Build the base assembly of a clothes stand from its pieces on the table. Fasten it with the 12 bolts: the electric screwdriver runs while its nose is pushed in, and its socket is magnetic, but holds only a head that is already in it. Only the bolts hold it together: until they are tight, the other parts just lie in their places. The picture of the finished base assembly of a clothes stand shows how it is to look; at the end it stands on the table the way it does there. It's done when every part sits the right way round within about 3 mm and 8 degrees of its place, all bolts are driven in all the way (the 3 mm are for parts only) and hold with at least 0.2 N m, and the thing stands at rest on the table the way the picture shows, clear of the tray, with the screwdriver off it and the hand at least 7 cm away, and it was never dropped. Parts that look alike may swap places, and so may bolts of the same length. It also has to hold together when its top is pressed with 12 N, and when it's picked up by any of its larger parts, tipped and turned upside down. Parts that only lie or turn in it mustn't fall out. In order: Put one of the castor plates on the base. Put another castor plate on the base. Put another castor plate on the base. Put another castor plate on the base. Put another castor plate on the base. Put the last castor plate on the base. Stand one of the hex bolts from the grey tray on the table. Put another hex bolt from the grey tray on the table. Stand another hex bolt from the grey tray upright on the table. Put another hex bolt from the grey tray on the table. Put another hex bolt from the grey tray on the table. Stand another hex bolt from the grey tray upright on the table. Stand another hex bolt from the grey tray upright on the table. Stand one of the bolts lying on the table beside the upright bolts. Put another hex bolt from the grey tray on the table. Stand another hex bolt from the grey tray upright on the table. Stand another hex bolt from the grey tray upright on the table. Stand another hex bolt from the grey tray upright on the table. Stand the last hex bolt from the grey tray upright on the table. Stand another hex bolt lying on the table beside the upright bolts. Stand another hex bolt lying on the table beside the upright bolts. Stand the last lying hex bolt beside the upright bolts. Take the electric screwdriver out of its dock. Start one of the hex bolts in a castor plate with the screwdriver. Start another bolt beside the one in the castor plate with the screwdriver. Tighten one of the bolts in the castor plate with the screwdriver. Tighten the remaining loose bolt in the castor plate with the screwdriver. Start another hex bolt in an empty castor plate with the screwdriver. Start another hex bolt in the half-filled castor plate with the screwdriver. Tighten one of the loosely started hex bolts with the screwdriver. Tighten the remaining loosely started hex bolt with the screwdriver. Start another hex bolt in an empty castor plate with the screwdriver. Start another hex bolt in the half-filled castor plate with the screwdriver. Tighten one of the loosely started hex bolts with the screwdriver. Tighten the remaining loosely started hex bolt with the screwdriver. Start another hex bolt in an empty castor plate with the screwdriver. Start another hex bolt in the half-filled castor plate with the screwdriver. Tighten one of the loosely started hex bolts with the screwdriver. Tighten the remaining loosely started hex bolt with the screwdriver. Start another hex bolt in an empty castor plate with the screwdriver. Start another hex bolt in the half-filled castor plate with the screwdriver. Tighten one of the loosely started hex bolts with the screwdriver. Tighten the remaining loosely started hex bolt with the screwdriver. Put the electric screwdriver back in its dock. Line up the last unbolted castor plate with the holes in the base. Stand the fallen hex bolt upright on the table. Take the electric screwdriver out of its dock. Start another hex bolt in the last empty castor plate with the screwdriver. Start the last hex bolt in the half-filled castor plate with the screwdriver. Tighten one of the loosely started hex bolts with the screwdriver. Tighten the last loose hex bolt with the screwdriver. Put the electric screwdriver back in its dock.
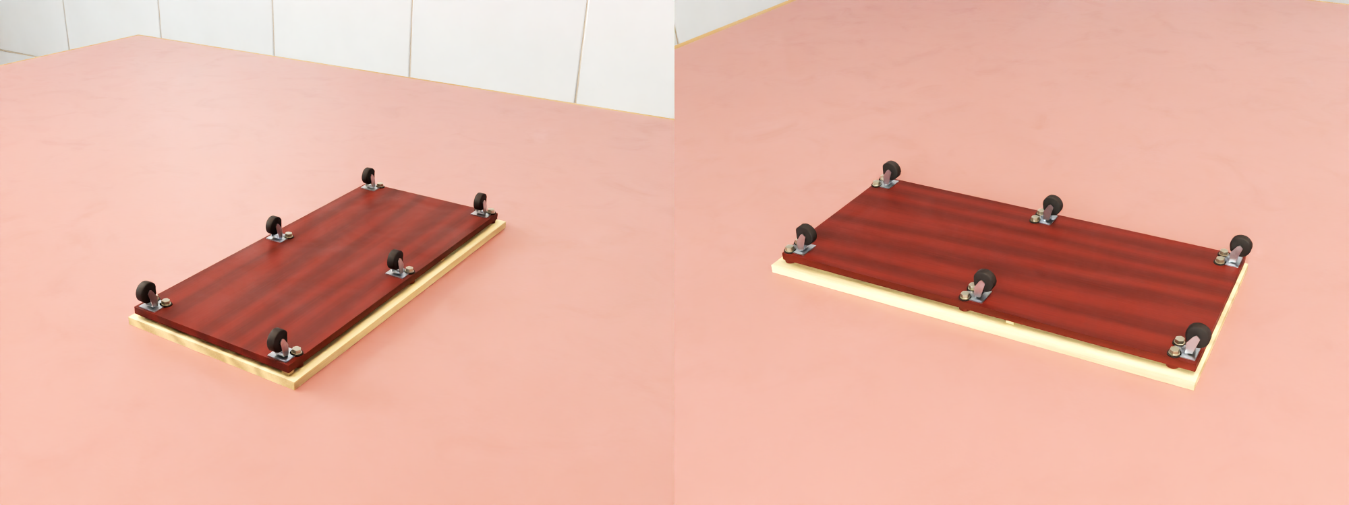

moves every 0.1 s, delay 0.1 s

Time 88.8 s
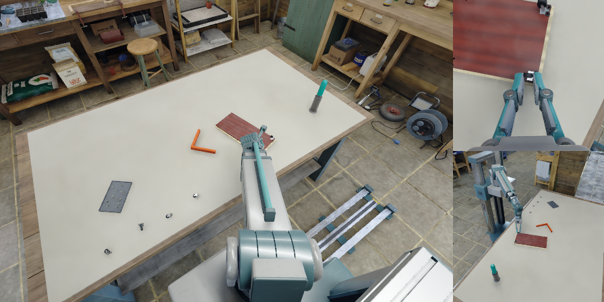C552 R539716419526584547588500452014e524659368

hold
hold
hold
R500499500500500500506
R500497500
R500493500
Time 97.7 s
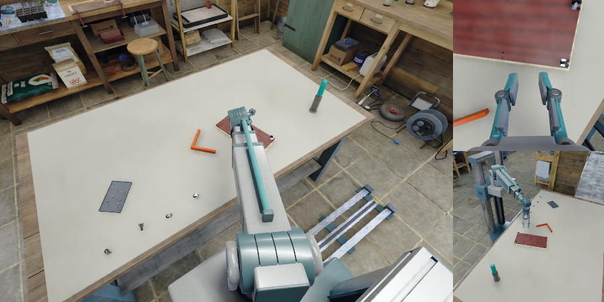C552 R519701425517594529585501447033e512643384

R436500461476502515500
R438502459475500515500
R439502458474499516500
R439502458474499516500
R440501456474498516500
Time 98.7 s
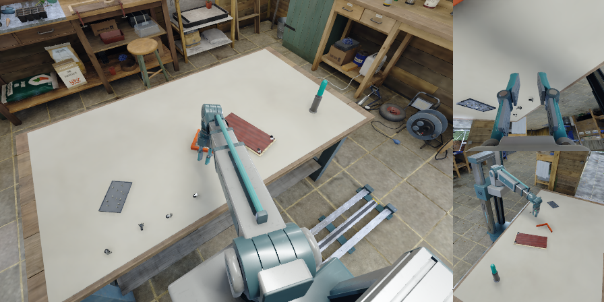C552 R473703393480591465585499448028e491646389

R498526452483495510500
R502524459487496508500
R504519466491497506500
R503512478
R502506488497499502500
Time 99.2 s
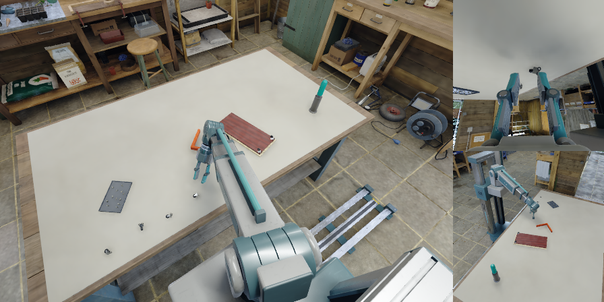C552 R470712375472578445589499454028e493660383

hold
hold
hold
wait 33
R497498498
R491492493
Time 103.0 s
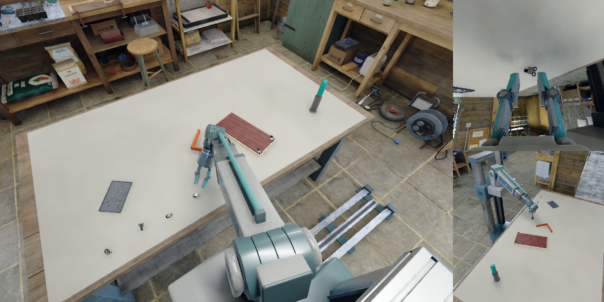C552 R471713372471576442589499454028e494662382

R483485485
R473480475
R465480466
R458487460
R455497459
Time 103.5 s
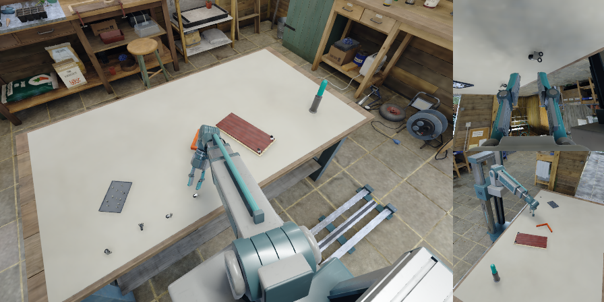C552 R464708366471577442589499455028e488657376

R457508462
R463516467
R470520473
R478518479
R487513487
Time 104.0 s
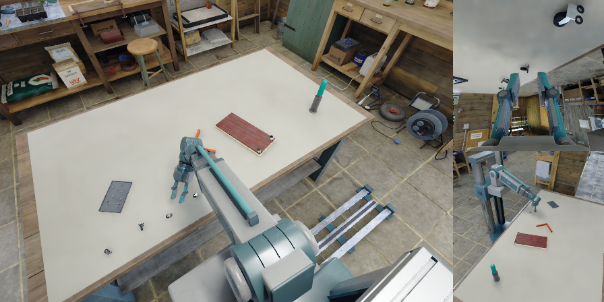C552 R448711351472577442589499455028e476659363

hold
hold
hold
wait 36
R500499500
R505494503501497499500
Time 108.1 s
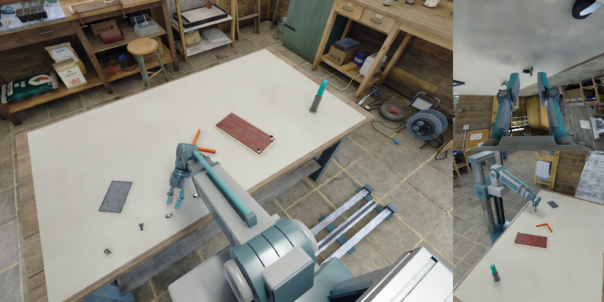C552 R445714348471576442589499455028e473661360

R512488507502493499500
R523482513505486498500
R532478518507480497500
R542480524510473497500
R549485529512468497500
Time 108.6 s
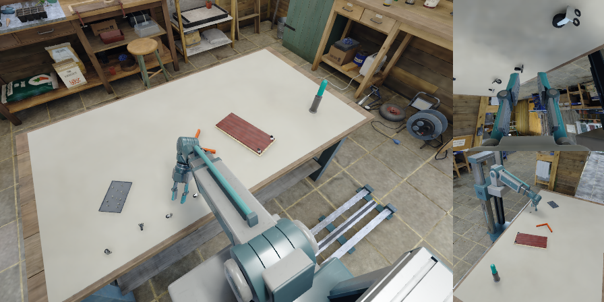C552 R452708352481580443595500468028e474656363

R554490533513463498500
R557493535512460499500
R559495536509458500500
R560497536505456500500
R560499535499456498500
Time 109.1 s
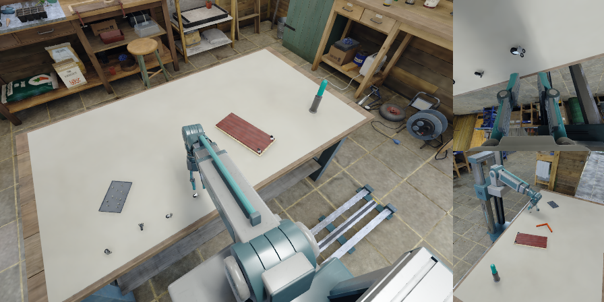C552 R473704365508588454598501518028e479649368

R559500534493457495500
R557501532487459491500
R556501530483461487500
R553502529481464482500
R550502528481466478500
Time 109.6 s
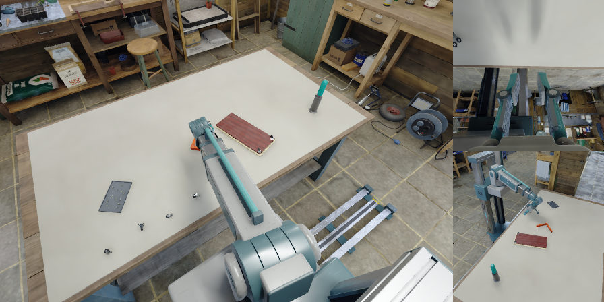C552 R496704378540580456574500567028e482651379

R545503527482470476500
R541505525484473476500
R535508522487477477500
R530512519489481479500
R525513516492484482500
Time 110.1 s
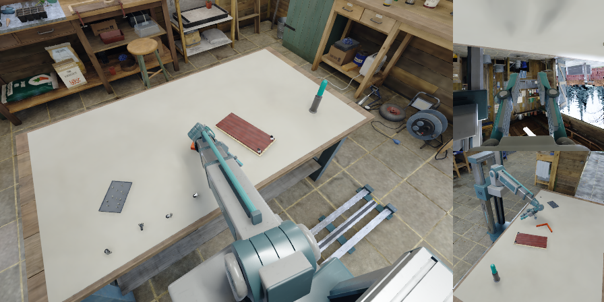C552 R513706387576553462544500590028e479666387

R521513513494487485500
R515510509496491490500
R508506504498495494500
hold
hold
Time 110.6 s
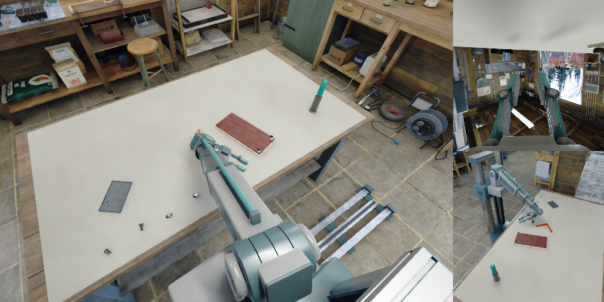C552 R519710392588537470532500595028e478678387

hold
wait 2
B500502500
B500508500
R500500500 B500518500
B500529500
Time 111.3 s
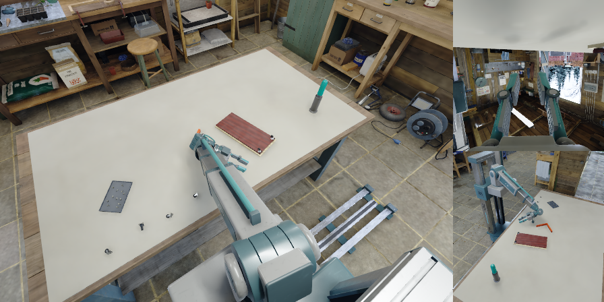C553 R519710391588537471531500595028e477679386

B500539500
B500548501
B499556501
B499562501
B500566500
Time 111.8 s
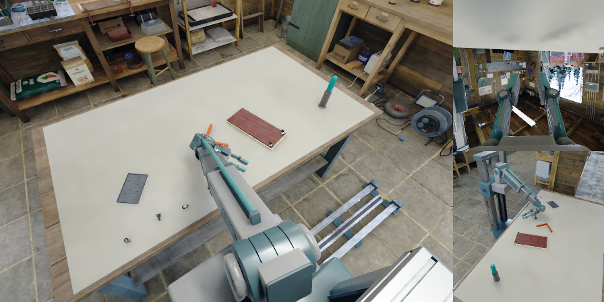C552 R518711390588537471531500595028e476679385

B500569500
B500571500
B500572501
B500571501
B500568501
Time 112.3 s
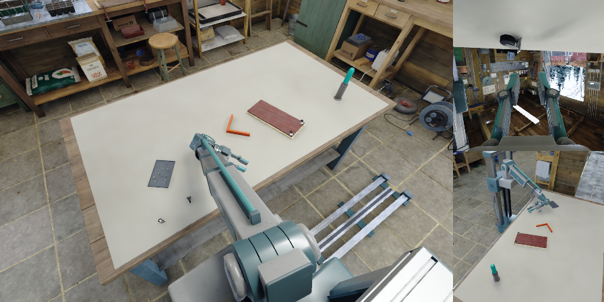C552 R515714385588537470532500595028e473682381

B500563500
B500557500
B500549500
B500541501
B500532501
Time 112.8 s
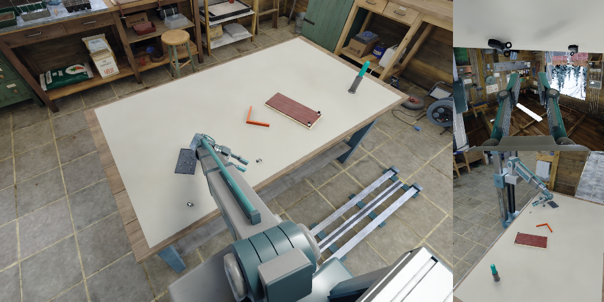C551 R517705396588537471532500595028e476674391

B500522500
B500511500
hold
hold
hold
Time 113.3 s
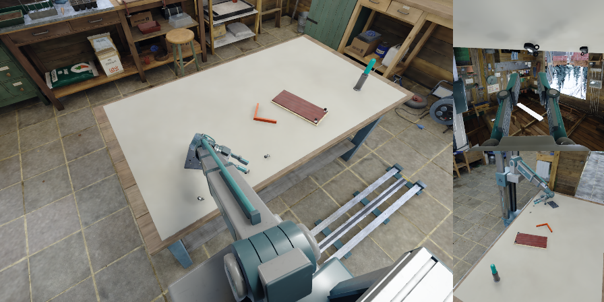C553 R524708390589537471531500595028e483677386

hold
hold
hold
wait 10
R500503500
R500509501
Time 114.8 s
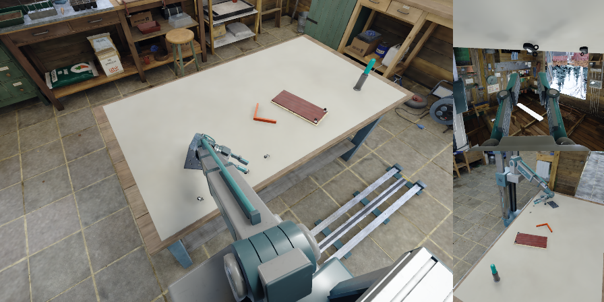C554 R518715385588537471532500595028e476683381

R501515501
R501518501
R501516500500501500500
R500511500
hold
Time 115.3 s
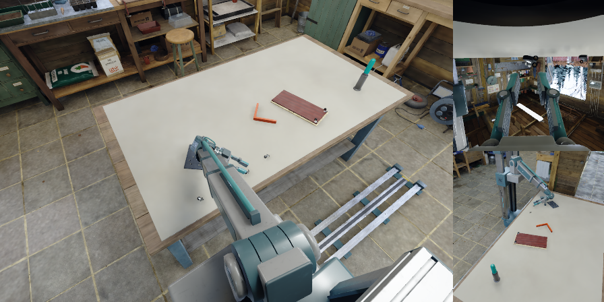C554 R518720385588537470532500595028e476688381

hold
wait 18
R500500500500500500492
R500502500500499500500
R500504500
R500506500500498500500
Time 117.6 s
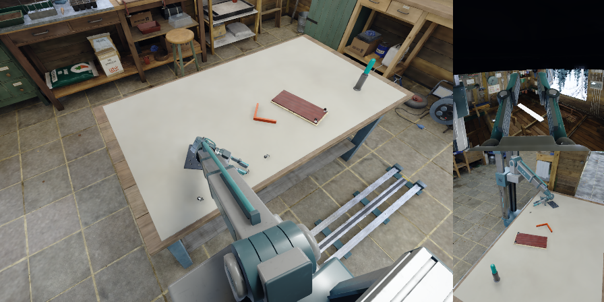C554 R518721385588537470532500595023e476689382

R500506500500498500500
R500506500500498500500
R500505500500498500500
R500504500
R500503500
